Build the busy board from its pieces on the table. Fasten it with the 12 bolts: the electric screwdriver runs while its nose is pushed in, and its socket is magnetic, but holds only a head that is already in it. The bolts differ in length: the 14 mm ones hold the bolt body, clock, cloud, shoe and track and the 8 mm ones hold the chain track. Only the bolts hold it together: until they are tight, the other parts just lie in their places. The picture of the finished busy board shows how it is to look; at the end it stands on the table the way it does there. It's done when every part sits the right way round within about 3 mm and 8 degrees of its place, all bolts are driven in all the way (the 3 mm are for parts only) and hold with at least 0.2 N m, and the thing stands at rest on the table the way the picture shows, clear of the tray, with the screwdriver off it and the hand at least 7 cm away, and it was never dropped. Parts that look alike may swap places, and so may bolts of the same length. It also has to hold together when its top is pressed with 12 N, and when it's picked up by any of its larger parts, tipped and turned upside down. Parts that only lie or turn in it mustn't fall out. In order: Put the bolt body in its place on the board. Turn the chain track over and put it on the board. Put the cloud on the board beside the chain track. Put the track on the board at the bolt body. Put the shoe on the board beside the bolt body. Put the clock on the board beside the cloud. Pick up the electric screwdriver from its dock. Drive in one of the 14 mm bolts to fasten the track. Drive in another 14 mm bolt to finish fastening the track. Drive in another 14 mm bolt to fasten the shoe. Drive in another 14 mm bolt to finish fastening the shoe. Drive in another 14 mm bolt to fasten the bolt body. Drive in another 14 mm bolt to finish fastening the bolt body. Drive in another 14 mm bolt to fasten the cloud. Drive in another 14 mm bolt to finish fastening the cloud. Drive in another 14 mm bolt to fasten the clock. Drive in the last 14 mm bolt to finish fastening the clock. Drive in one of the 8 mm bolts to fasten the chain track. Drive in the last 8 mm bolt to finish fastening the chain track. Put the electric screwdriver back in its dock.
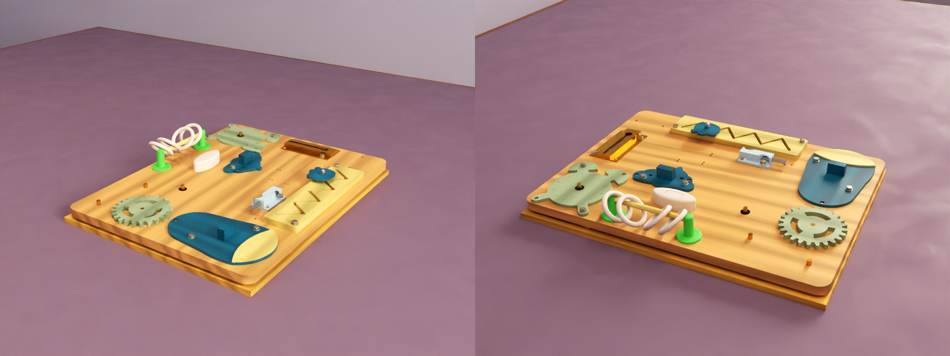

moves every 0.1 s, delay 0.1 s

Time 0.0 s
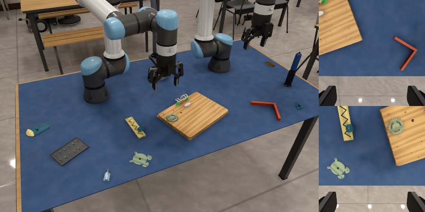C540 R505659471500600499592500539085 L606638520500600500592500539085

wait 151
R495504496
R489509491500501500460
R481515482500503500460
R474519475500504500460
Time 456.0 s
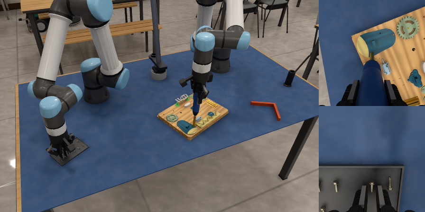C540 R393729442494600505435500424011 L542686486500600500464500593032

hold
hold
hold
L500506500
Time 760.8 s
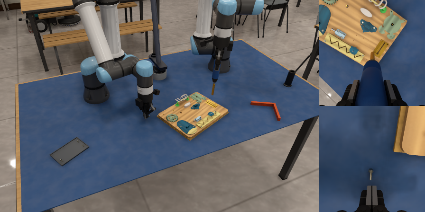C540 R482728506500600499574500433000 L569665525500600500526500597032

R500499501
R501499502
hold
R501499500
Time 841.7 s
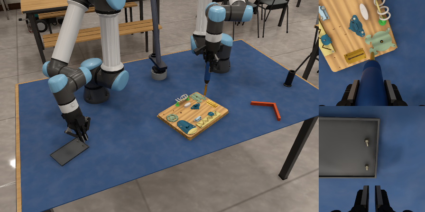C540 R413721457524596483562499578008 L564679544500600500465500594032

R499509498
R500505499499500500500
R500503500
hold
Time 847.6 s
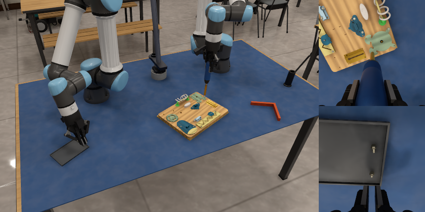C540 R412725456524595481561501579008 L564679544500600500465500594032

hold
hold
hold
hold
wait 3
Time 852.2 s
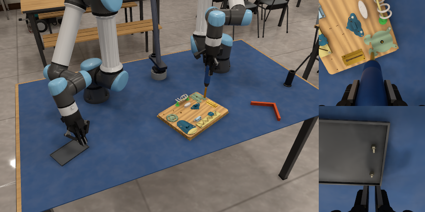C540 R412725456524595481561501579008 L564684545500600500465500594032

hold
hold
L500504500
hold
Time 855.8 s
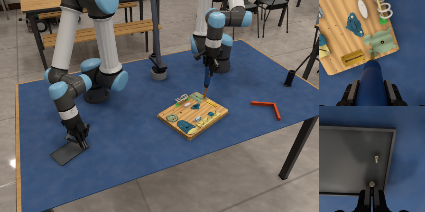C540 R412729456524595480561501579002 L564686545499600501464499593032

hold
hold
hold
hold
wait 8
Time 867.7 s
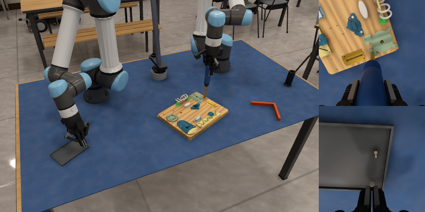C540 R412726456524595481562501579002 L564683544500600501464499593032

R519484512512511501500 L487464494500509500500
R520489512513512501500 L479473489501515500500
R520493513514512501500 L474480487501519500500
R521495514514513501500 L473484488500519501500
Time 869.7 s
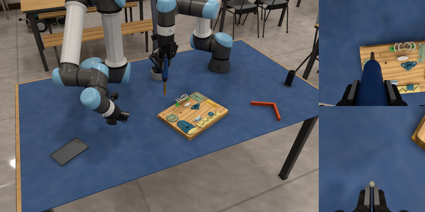C540 R458715485535580548593473476002 L504660518501600500583499556032

R519499516513513500500 L472499487500518501500
R519498516514513500500 L471500486500518500500
R520497516514513500500 L472503486500517500500
R519497516513513500500 L474505487499514501500
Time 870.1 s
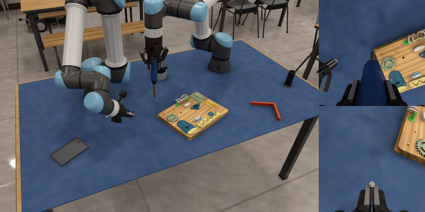C540 R466715492545570555587481453002 L491660513501600501595499531032

R518498517513513500500 L480509490499509501500
R517498518513513500500 L488512495500504500500
R516498518512512500500 L495509498
R516498516511511500500 L499506500
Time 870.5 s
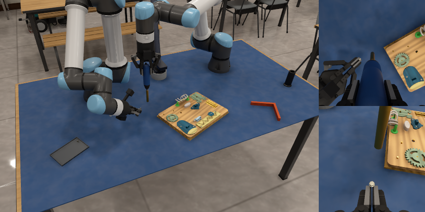C540 R475713500555559558576493435002 L484664509500600500598499520032

R513499513508508500500
R510500511504505500500 L500500500
R507500508502502500500
R504500504
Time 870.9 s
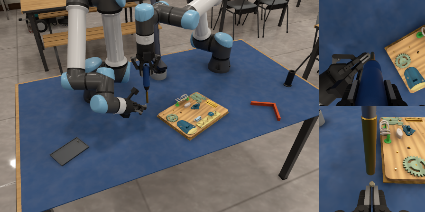C540 R480713505561554558569500427002 L484666509500600500598500520032

R502500502
hold
hold
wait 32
L499499499
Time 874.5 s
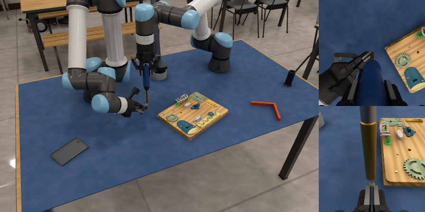C540 R481713506561553558569500427002 L484666509500600500598500520032

L498500497
L498501496
L499501498
L500502500
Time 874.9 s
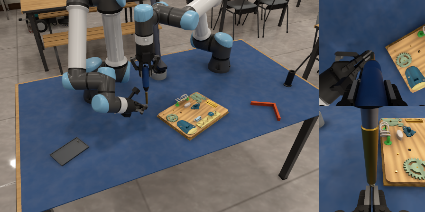C540 R481713506561553558569500427002 L483666508500600500598500520032

L500502500
L500502500
L500502500
L500502500
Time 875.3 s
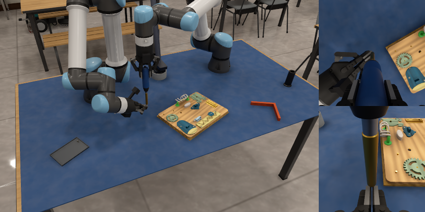C540 R481713506561553558569500427002 L483667508500600500598500520032

hold
L501501501500499500500
L501501501500496500500
L500500501500491500500
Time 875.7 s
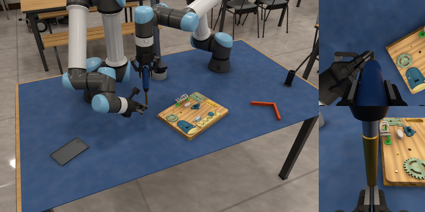C540 R481713506561553558569500427002 L483667508500600500598500521032

L499500501500487500500
L499500500500485500500
L499501497501484500500
L501501497501483501500
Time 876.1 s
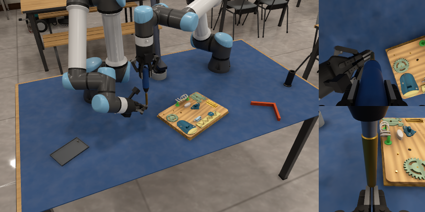C540 R481713506561553558569500427002 L483667508501600500592500540032

L502500499500482501500
L501499501499476500500
L501500500500467500500
L501500500500460500500
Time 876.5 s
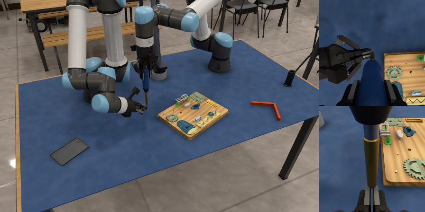C540 R481713506561553558569500427002 L483668508500600500568500574032

L501500499500456500500
L501499499500455500500
L500500499500455500500
L500499501499457500500
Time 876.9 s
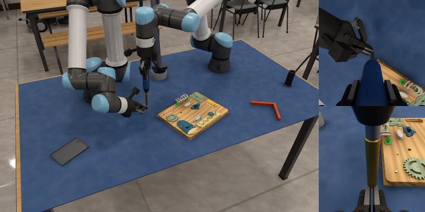C540 R481713506561553558569500427002 L484668507500600501514499599032

L501499501499461500500
L501499499500477500500
L500500499500504500500
L500500501499522500500
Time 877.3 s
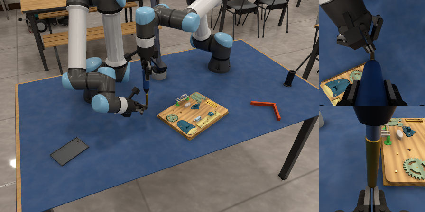C540 R481713506561553558569500427002 L484668507500600501472499596032

L499500500499527500500
L499499499500527500500
L499500499500528500500
L499499501499521500500
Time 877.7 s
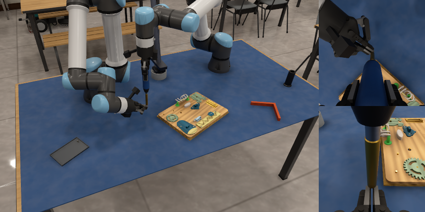C540 R481713506561553558569500427002 L484668508500600501512499599032

L500500501499510500500
L500499499500502500500
L500500499
hold
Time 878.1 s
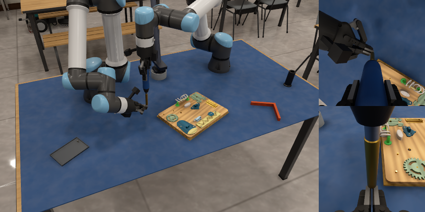C540 R481713506561553558569500427002 L483668507500600501526499597032

hold
hold
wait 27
R500500500500500500514
R500500500500500500510
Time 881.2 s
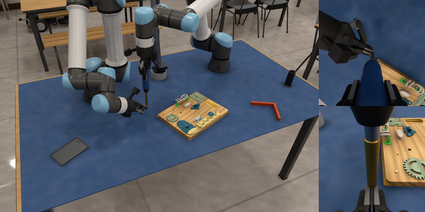C540 R481713506561553558569500427002 L483668508500600501526499597032

hold
hold
R499499499 L500497500
R496496495 L501494500
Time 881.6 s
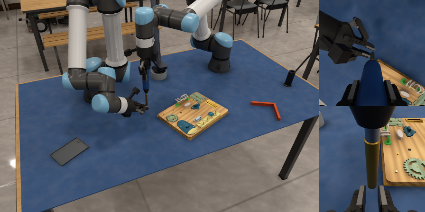C540 R481713506561553558569500427016 L483668508500600500526499597032

R492492491 L501492500
R489489488 L500492500
R488489487 L499494500
R489491490
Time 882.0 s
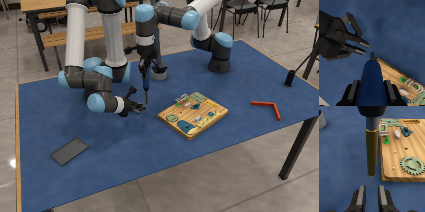C540 R477710502561554558569500427016 L484665508500600500526500597032

R492495494 L500499500
R496498497
hold
hold
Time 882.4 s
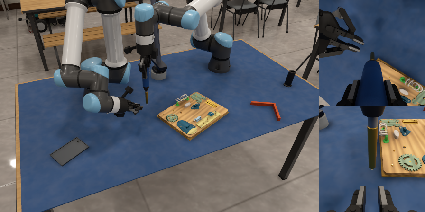C540 R474708500561554558569500427016 L483665508500600500526500597032

hold
hold
hold
hold
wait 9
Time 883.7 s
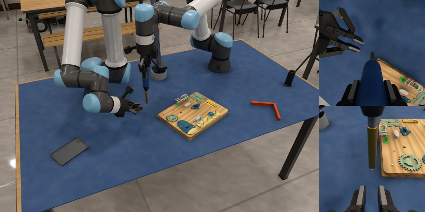C540 R474708500561553558569500427016 L483665508500600500526500597032

hold
hold
hold
hold
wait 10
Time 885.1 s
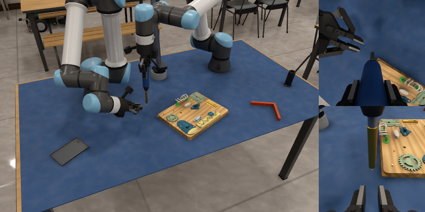C540 R474708500561553558569500427016 L483665508500600500526500597032

hold
hold
hold
hold
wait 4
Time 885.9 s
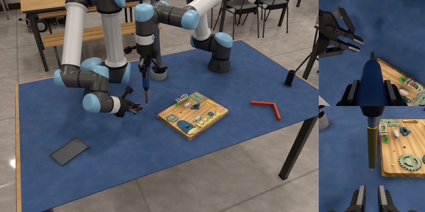C540 R474708500561553558569500427016 L483665508500600500526500597032

hold
hold
hold
hold
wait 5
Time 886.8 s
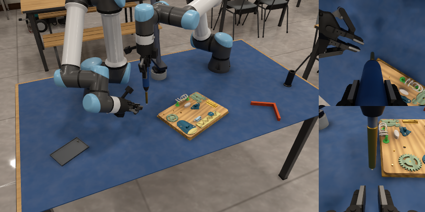C540 R474708500561553558569500427016 L483665508500600500526500597032

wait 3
R499499499 L501496501
R495495495 L504491502
R488492489499499500493 L511488504500499500500
R481489483496496500500 L524491509500496500500
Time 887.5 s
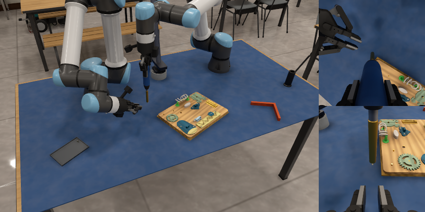C540 R472706498561554558569500427016 L485663508500600500526500597032

R477490480493493499500 L535496513500494500500
R477494480489490499500 L542500516500492500500
R479499484488488500500 L545503518500490500500
R481501486487486500500 L547503520500490500500
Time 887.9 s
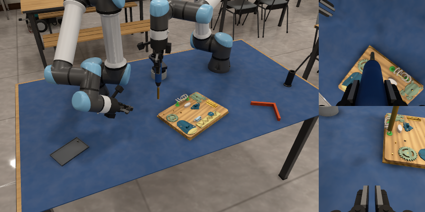C540 R462703490555561557576491436008 L501662514499600500516500599032

R481502487486486499500 L545503521500490499500
R481503488486487500500 L545504519500490499500
R481503488486487500500 L546505517500490499500
R481504488487486500500 L545507515501490499500
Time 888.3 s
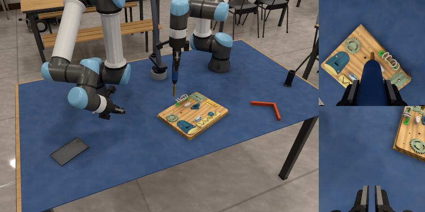C540 R454704485545572554587479456008 L521665522499600500500500600032

R480505488487487500500 L545508516501490499500
R480506489486487500500 L545507519500490499500
R480506489486487500500 L545506521500490499500
R481506489486487500500 L544506521500490499500
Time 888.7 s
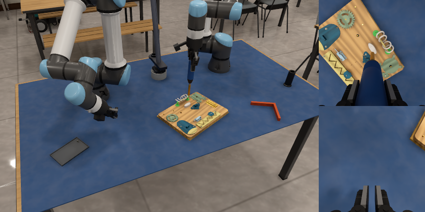C540 R445706480535581546594472479008 L541668529499600500485500599032

R481506489486487500500 L543508520500490499500
R481506489486486500500 L544510518500490499500
R480505490486487500500 L542513515501491499500
R479505491486487500500 L536515511501493500500
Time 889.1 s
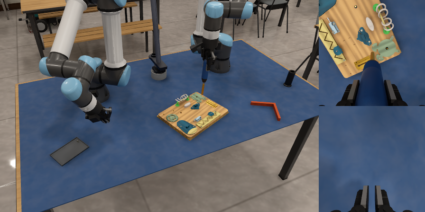C540 R436708475528589535595469503008 L561673537499600500470500595032

R478505491486487500500 L524515509500495499500
R479506492486487500500 L512513505500498499500
R479507492486487500500 L505510501
R479506492486487500500 L502507500
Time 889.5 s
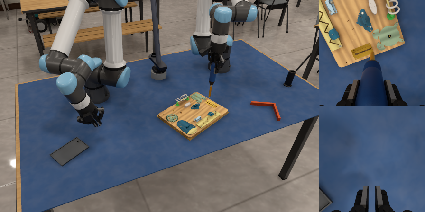C540 R427711471523595521592472528008 L570679540500600500464500593032

R480505491486487500500 L500504500
R480506491486487500500
R480508492486487500500
R480508493486487500500
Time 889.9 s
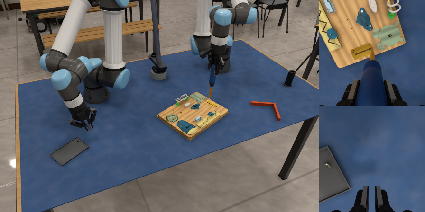C540 R417713468520598506584480550008 L570681540500600500464500593032

R481508493486488500500
R482509493486488500500
R483510494486488499500
R486512495488489500500
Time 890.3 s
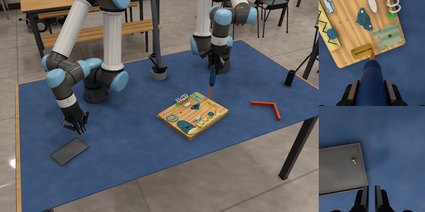C540 R409717465521597490572491569008 L570681540500600500465500593032

R489513496491491500500
R493513497494495500500
R495511499497498500500
R498508500
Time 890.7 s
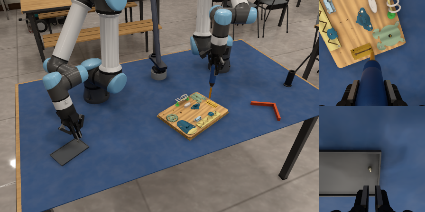C540 R405722463524595481564500577008 L570681540500600500465500593032

R499505500
hold
hold
hold
hold
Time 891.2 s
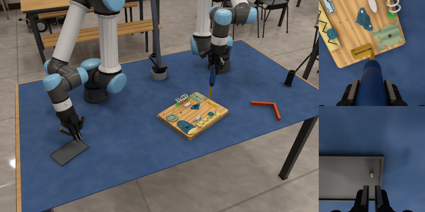C540 R404724463523595481564500577008 L570681540500600500465500593032

hold
hold
hold
hold
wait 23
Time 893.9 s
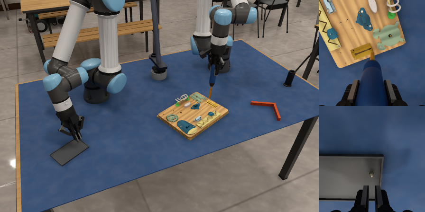C540 R404724463523595481564500577008 L570681540500600500464500593032

hold
hold
hold
hold
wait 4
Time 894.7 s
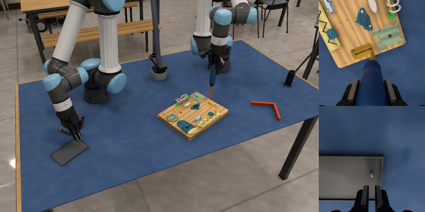C540 R404724463523595481564500577008 L570681540500600500464500593032

hold
hold
hold
hold
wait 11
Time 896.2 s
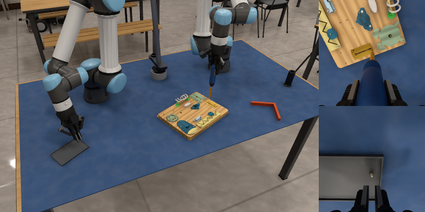C540 R404724463523595481564500577008 L570681540500600500464500593032

hold
hold
hold
hold
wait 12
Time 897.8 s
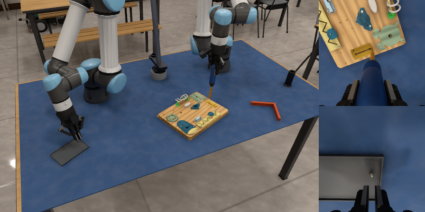C540 R404724463523595481564500577008 L570681540500600500464500593032

hold
hold
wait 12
L500500500
L501501500
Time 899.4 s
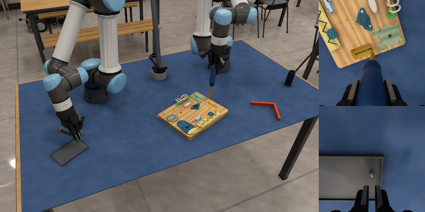C540 R404724463523595481564500577008 L570681540500600500464500593032

L501503500
L501503500
L500504500
L500504500
